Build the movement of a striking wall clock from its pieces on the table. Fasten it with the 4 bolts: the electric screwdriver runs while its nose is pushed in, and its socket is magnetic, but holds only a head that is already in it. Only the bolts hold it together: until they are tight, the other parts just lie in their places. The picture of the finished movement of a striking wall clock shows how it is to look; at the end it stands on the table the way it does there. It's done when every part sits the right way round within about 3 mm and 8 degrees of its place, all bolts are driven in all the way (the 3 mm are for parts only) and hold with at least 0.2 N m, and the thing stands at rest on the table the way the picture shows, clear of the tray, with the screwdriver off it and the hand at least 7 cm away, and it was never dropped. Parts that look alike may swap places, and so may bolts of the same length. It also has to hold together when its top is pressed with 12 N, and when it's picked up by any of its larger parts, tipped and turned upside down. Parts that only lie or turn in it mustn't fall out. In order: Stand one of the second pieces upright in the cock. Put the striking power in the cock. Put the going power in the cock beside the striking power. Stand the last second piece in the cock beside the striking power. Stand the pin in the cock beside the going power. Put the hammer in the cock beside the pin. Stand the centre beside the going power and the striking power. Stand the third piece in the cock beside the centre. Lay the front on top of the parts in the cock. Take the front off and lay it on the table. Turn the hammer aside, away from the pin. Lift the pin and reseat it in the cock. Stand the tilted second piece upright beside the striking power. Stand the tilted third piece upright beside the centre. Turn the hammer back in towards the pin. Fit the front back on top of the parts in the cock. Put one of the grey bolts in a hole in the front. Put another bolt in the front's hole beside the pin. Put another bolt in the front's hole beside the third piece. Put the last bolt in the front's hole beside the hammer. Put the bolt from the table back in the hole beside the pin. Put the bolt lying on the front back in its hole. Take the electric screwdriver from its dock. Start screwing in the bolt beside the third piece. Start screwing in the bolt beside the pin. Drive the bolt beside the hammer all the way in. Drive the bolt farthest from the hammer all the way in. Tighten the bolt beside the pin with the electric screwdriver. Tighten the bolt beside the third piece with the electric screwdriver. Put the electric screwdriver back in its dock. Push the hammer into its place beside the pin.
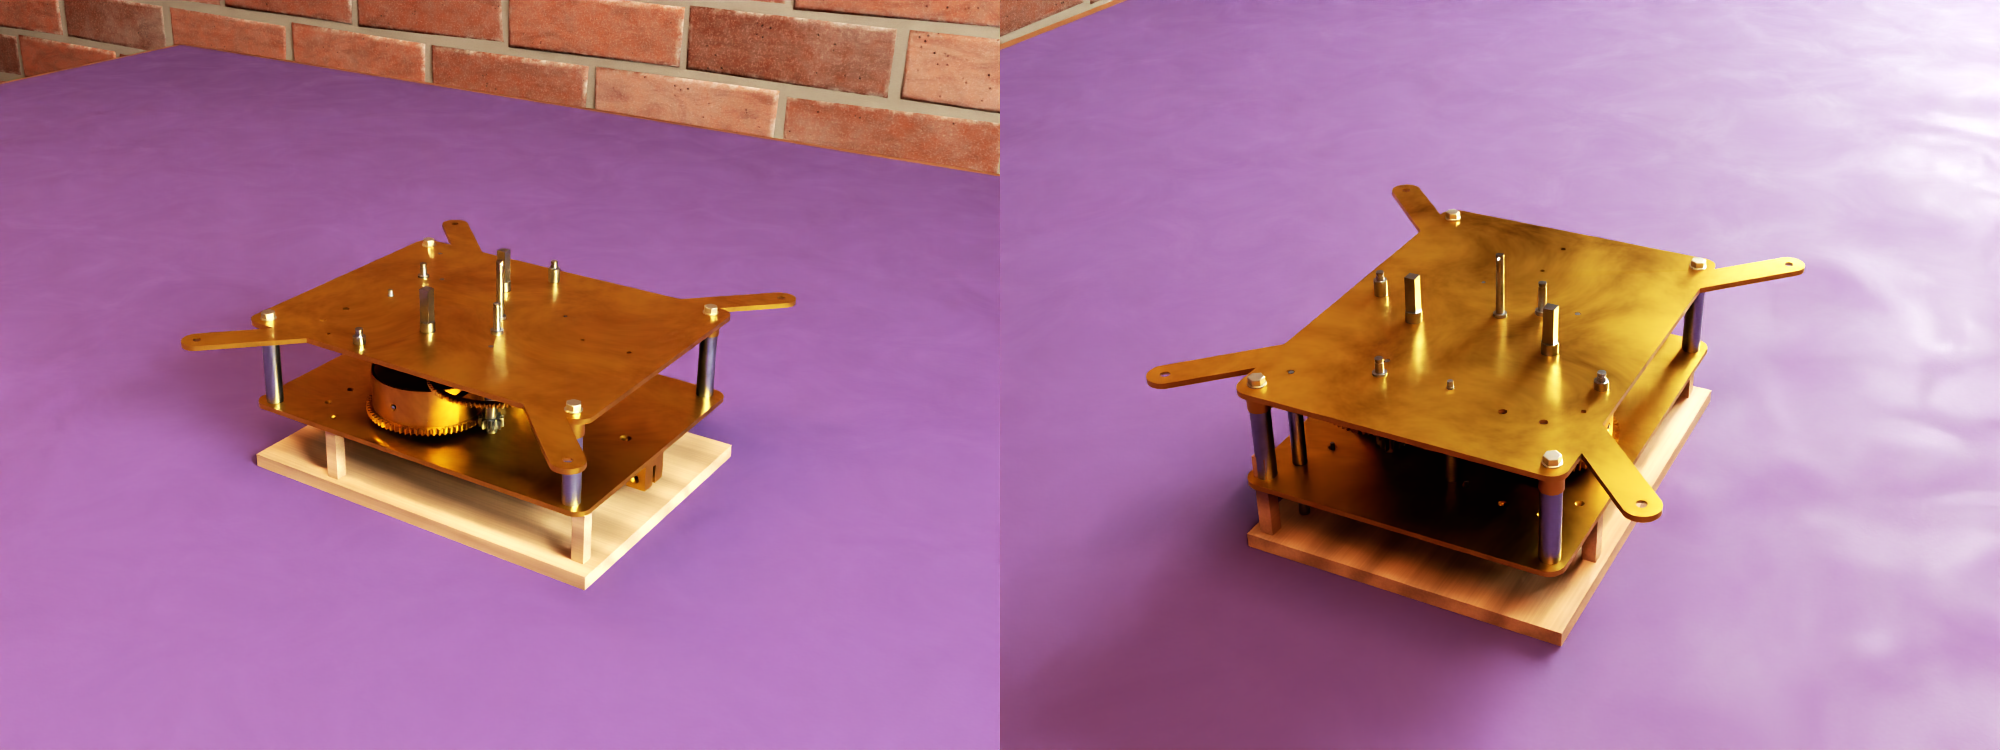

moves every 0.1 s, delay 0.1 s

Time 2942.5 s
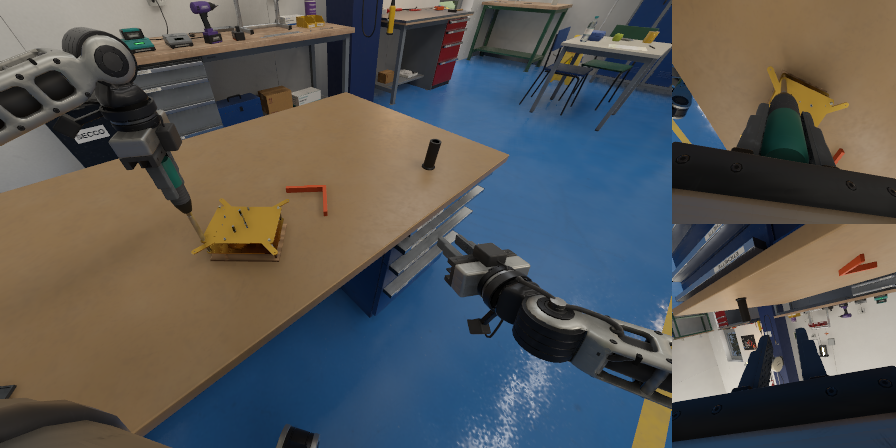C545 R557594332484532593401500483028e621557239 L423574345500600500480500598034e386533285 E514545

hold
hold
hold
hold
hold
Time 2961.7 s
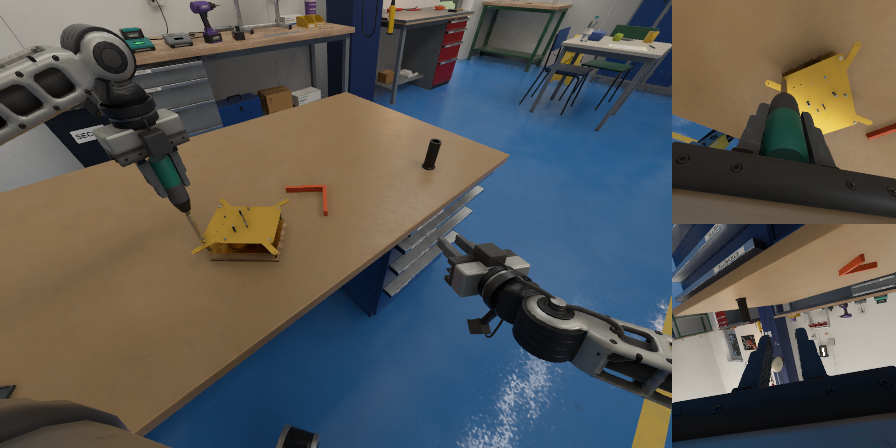C545 R557594332484532593401500483028e621557238 L423573345500600499559501580034e386534286 E514545

L495496503
L494496503
L496497502
hold
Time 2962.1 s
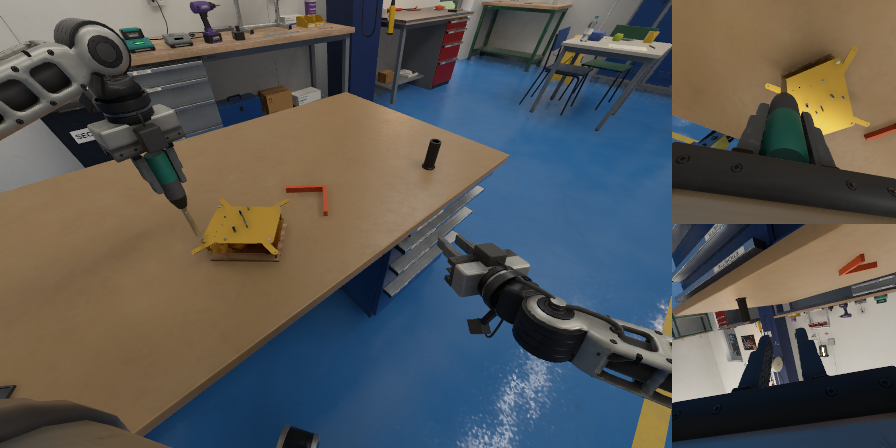C545 R557594332484532593401500483028e621557238 L421572346500600499559501580034e386534286 E514545

hold
L500499500
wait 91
L500491501
L500480502
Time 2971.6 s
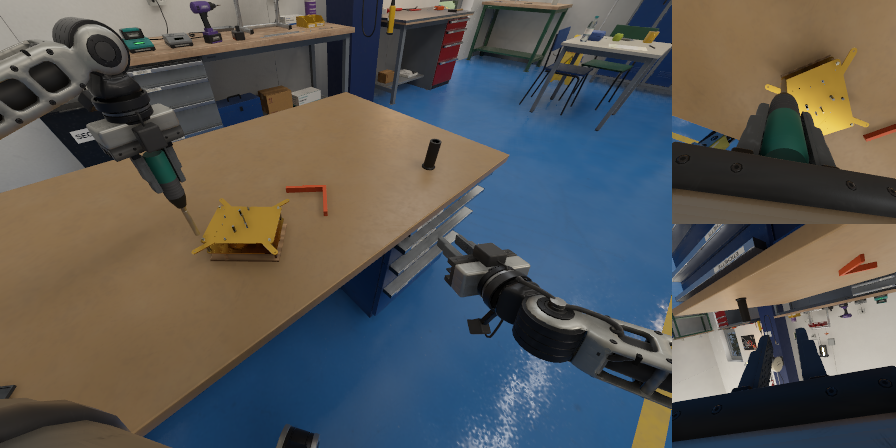C545 R557594332484532593401500483028e621557238 L420571347500600499559501580034e386534286 E514545

L500473501
L500473499e502491503
L500482499
L500493500
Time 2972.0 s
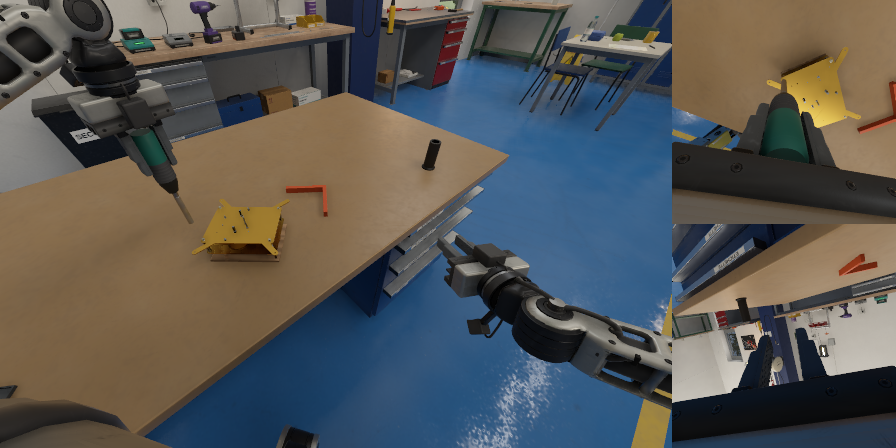C545 R557595332484532593401500483028e621558238 L420561347500600499559500580034e388532288 E514545

hold
hold
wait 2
R500499500 L500498500
Re502504500
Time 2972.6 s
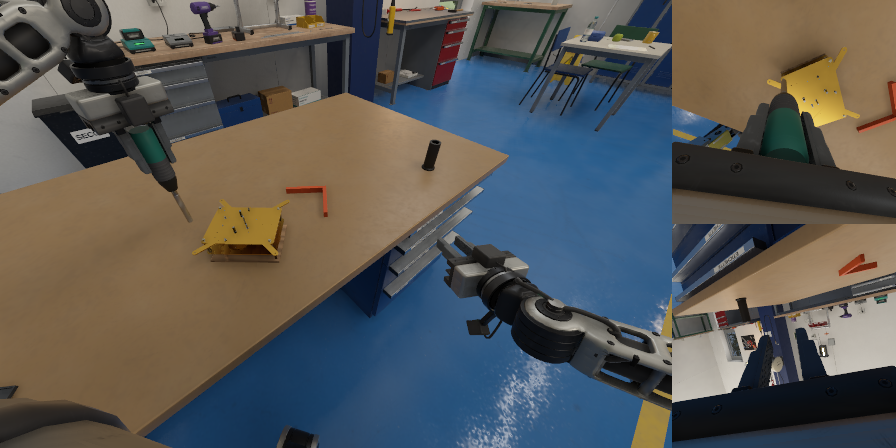C545 R557595332484532593401500483028e621558238 L420561347500600499559501580034e388531288 E514545

hold
Re503507500 L500499500e501508502
hold
R500501500 L500500499e501508502
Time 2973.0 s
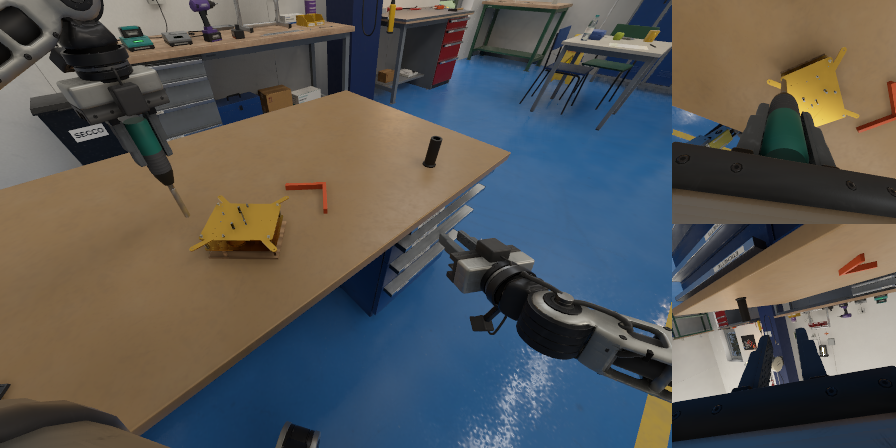C545 R557590332484532593401500483028e621555239 L420557347500600499559501580034e388529289 E514545

hold
hold
hold
L500499500
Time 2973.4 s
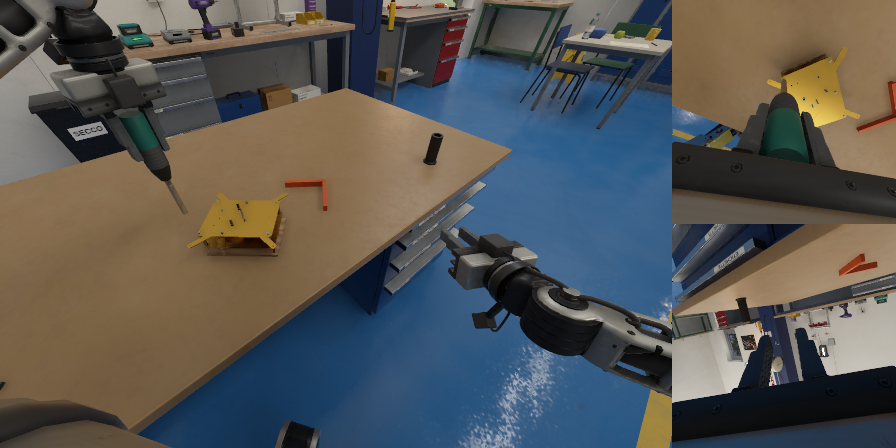C545 R557589332484532594401500483028e622555239 L420555347500600499559501580034e389529289 E514545

hold
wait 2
R498500501 L498499498 B503500509
R491500504500498500500 L490499493500498500500 B509500525
R481500510500495500500 L478499487500495500500 B516501543
